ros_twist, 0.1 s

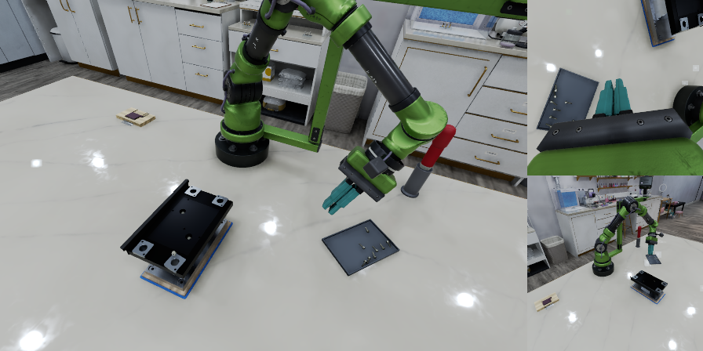R 215 309 108, 30 -44 -85, -16 -90 41, 6. Camera 607 294 500, -70 -25 -67, -38 92 6

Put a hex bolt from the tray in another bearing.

twist: {linear: {x: 0.037, y: -0.121, z: 0.034}, angular: {x: -0.32, y: -0.39, z: -0.50}}
gripper: {position: 0.000}
